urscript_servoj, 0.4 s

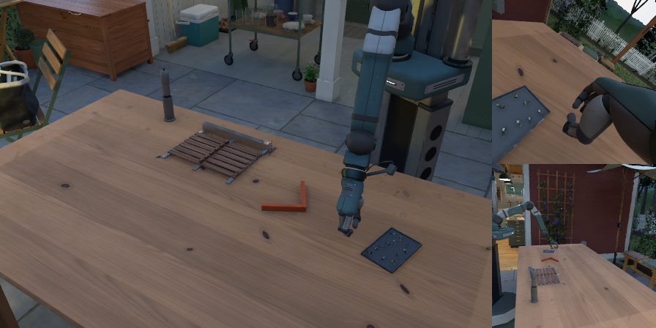R joints -36 60 97 -16 16, 538 380 59, -6 16 -98, 92 40 1, 4, tips 18 33 107, 18 61 108, 6 43 74. Torso joints 711. Base. Camera 1244 1009 880, -43 -71 -55, -85 53 -1
servoj([-0.6332, 1.0459, 1.6951, -0.2777, 0.2781])
rq_move(243)
set_thumb([0.018, 0.033, 0.107])
set_index([0.018, 0.061, 0.108])
set_middle([0.006, 0.043, 0.074])
set_torso([0.711])
set_base([0.000, 0.000, 0.0000])

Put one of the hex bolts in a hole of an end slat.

servoj([-0.6965, 1.0494, 1.6908, -0.2830, 0.2804])
set_base([0.000, 0.000, -0.0059])
